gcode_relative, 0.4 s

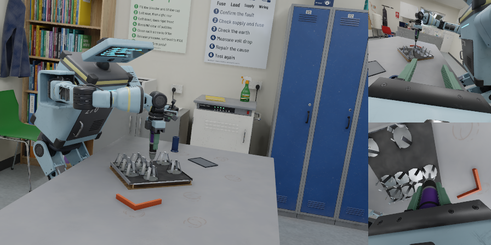R 592 -195 182, 1 0 -100, 81 -58 1, 33. L 286 402 191, 24 -97 1, -97 -24 0, 62. Base. Camera 1483 -1687 649, -44 88 -20, 88 47 11

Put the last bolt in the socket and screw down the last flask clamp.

T1 G91 G1 X1.1 Y0.6 Z-4.5 A0.0 B0.0 C0.0 S0.0
